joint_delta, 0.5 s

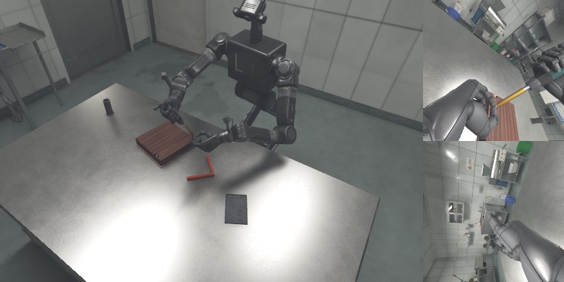R joints 71 6 -48 73 34 -26 137, 692 113 371, 26 91 32, 91 -12 -41, 0, tips 66 94 79, 22 47 74, 5 41 71, -12 38 69, -29 44 72. L joints 41 28 -16 93 71 -59 67, 604 118 189, 6 -98 -20, -94 -12 33, 0, tips 17 -40 106, 19 -52 108, 6 -44 64, -10 -42 57, -22 -42 52. Torso joints 229. Base. Camera 1249 845 1059, -53 -51 -68, -69 72 1

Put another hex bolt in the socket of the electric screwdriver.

R501500500501501497500500t498501500i500500497m500503496r500501496l500501499 L469508509506511512477501t500496497i501504498m500500499r500500500l500500500 B500500500
